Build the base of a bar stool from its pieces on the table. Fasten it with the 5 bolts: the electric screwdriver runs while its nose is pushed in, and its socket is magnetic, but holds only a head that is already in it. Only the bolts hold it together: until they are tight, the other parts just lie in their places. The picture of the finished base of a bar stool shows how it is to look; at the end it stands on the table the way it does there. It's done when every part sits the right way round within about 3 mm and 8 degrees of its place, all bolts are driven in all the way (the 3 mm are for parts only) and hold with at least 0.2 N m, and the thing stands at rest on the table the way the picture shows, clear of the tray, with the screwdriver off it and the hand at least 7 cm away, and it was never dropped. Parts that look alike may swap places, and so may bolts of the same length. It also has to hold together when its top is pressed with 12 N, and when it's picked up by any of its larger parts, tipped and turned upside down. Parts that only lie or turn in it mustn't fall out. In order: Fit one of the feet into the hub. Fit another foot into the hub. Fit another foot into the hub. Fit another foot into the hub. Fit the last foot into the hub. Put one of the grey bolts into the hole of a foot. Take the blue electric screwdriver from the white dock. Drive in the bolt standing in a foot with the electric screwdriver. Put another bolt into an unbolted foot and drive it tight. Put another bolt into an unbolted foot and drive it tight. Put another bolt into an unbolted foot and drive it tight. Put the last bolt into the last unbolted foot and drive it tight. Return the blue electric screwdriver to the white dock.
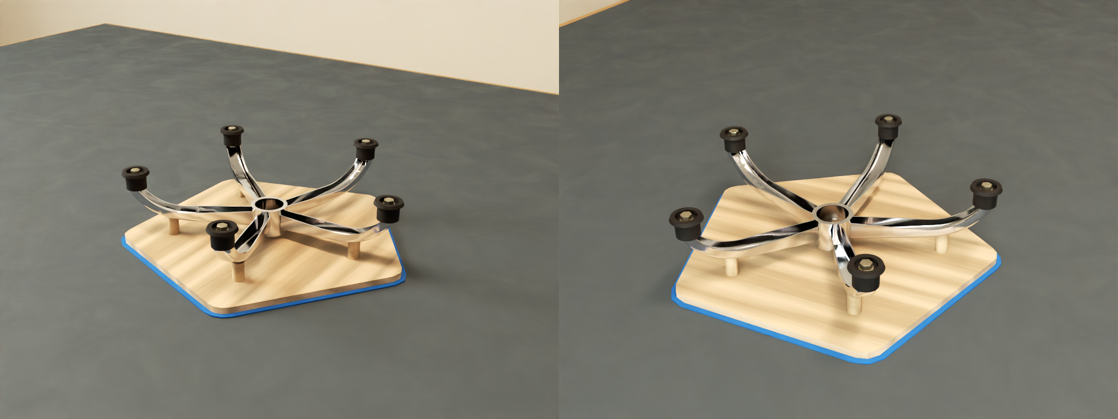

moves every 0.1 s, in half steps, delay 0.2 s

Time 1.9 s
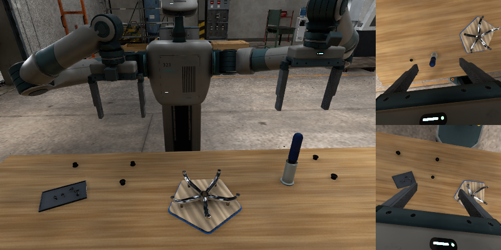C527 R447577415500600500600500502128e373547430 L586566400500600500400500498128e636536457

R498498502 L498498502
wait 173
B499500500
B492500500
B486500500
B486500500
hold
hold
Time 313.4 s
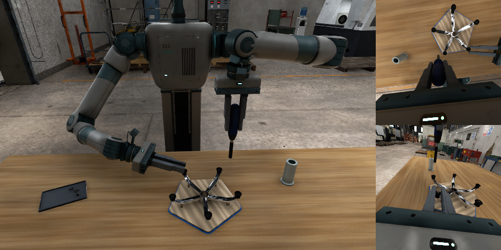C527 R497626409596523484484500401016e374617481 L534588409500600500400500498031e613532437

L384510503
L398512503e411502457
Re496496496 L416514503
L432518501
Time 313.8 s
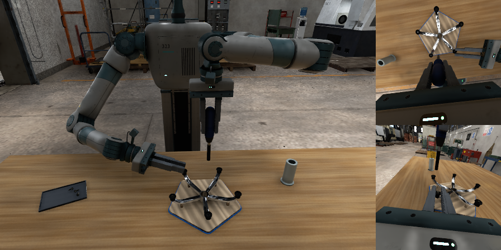C527 R497626409596523484484500401016e374617481 L515590409500600500400500498031e597532428

L444520499
L454524501
L464522502
L474516500
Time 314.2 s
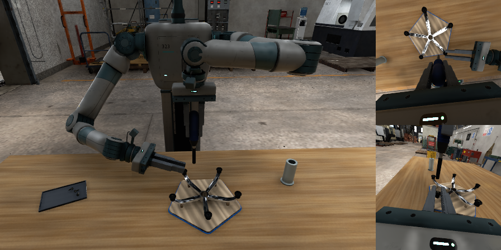C527 R497626409596523484484500401016e374616481 L504594409500600500400500498031e587533424

hold
hold
L500498502
hold
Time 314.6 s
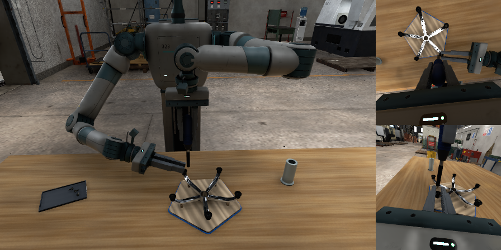C527 R497626409596523484484500401016e374616481 L501597409500600500400500498031e584535423

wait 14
L498498502
L490500502
L480502500
L478504500
L482508500
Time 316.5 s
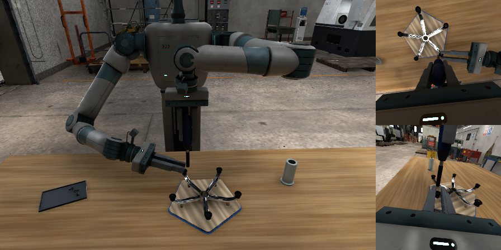C527 R497626409596523484484500401016e374616481 L500597409500600500400500498031e583535423

L492514502
L498520502
L502522502
L502522502
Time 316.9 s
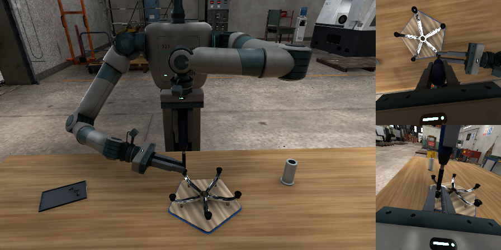C527 R497626409596523484484500401016e374616481 L497599409500600500400500498031e581537422

L502520502
hold
L500508500
hold
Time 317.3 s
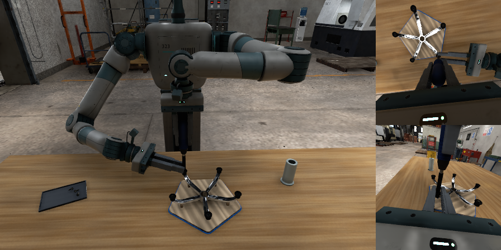C527 R497626409596523484484500401016e374616481 L497601409500600500400500498031e581538422

L502508500
L502510502
hold
L502510502
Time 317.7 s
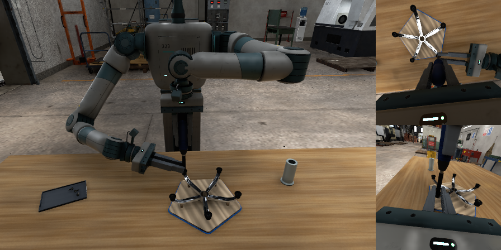C527 R497626409596523484484500401016e374616481 L497602409500600500400500498031e581538422

hold
hold
L502510502
hold
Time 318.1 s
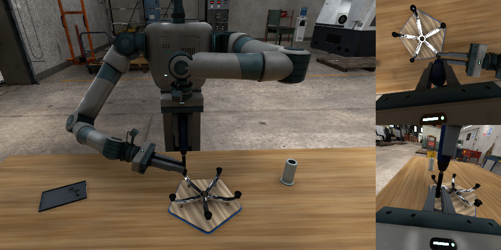C527 R497626409596523484484500401016e374616481 L497602409500600500400500498031e581538422

L502510502
hold
L500512502
hold
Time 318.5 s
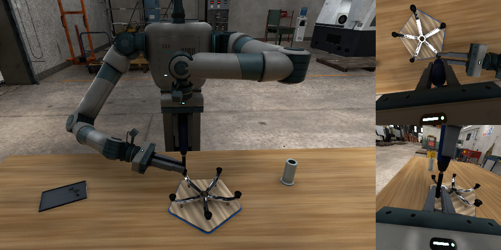C527 R497626409596523484484500401016e374616481 L497602409500600500400500498031e581538422

hold
hold
hold
hold
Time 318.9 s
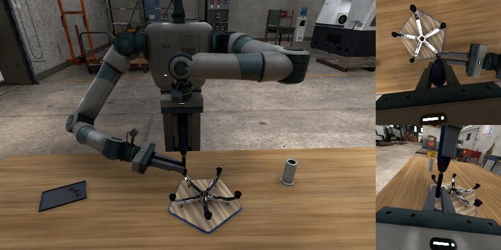C527 R497626409596523484484500401016e374616481 L497602409500600500400500498031e580538422

L502510502
hold
L502510502
hold
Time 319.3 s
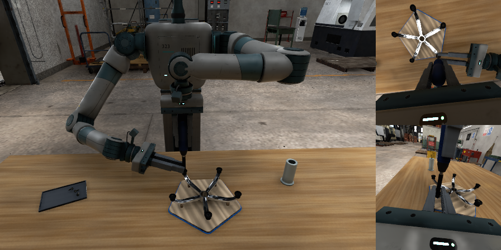C527 R497626409596523484484500401016e374616481 L497602409500600500400500498031e581538422

hold
L502510502
hold
L502512500
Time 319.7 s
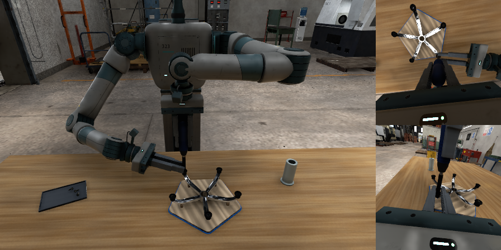C527 R497626409596523484484500401016e374616481 L497603409500600500400500497031e581539422

hold
L502510500
hold
hold
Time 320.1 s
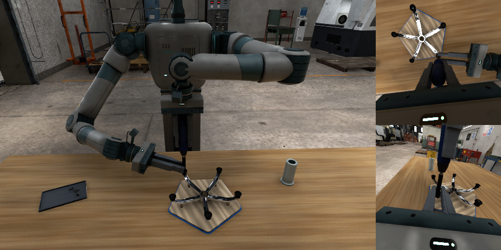C527 R497626409596523484484500401016e374616481 L497603409500600500400500498031e581539422

hold
hold
hold
L502512502
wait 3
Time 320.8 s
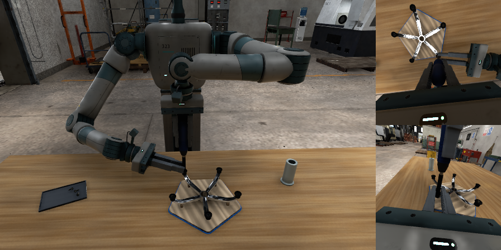C527 R497626409596523484484500401016e374616481 L497603409500600500400500498031e581539422

hold
hold
Le496556502
hold
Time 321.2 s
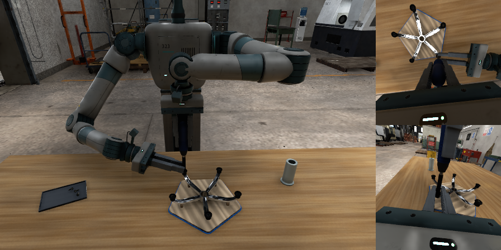C527 R497626409596523484484500401016e374616481 L497603409500600500400500498031e581539422

hold
hold
hold
hold
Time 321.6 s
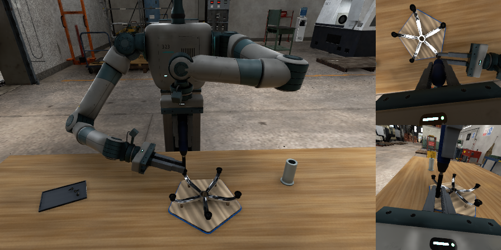C527 R497626409596523484484500401016e374616481 L497603409500600500400500498031e580544422

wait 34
L502506502
L502496502
L502486502
L502478502
L504468502
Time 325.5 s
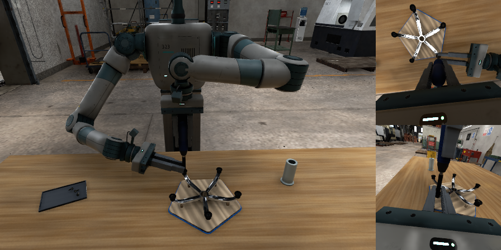C527 R497626409596523484484500401016e374616481 L497602409500600500400500498031e580544422

L506446502
L518436492
L538438472
L563450447
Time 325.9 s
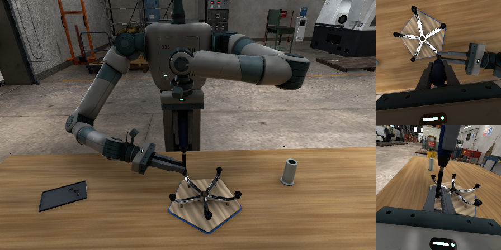C527 R497626409596523484484500401015e374616481 L498596409500600500400500498031e581540422

L579466423
L587482413
L589490409
L591494409
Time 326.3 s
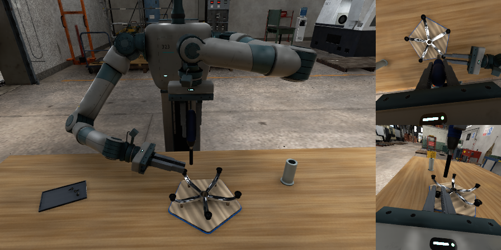C527 R497626409596523484484500401016e374616481 L507589400500600500400500498031e588537424

L591494409
L591494409
L593492409
L589492411
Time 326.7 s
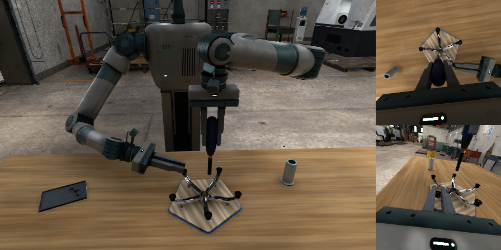C527 R497626409596523484484500401016e374616481 L522588384499600501400499498031e595536427

L585494413
L575494421
L563494433
L549494449
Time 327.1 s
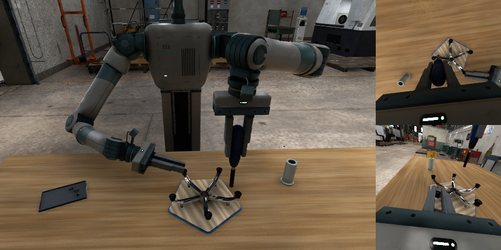C527 R497626409596523484484500401016e374616481 L537588370499600501400499498031e597535428

L534494464
L522494478
hold
hold
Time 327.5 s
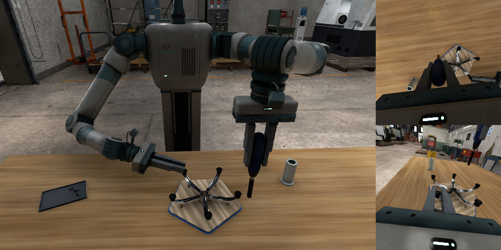C527 R497626409596523484484500401016e374616481 L545587360500600500400500498031e596534428

hold
hold
hold
hold
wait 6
